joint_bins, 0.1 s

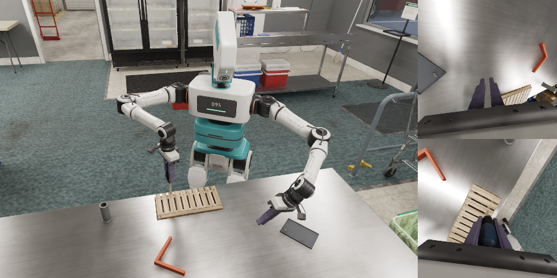R joints 95 36 -95 104 -86 87 108, 445 -138 154, 0 0 -100, -64 -77 -1, 30. L joints 77 60 -87 73 -63 71 46, 522 317 89, 5 -51 -86, 64 -64 42, 14. Torso joints 341. Base. Camera 1360 302 1035, -80 -22 -55, -28 96 3

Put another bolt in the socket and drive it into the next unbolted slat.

128 128 128 128 128 128 128 0 132 129 124 126 122 133 152 27 128 128 128 128
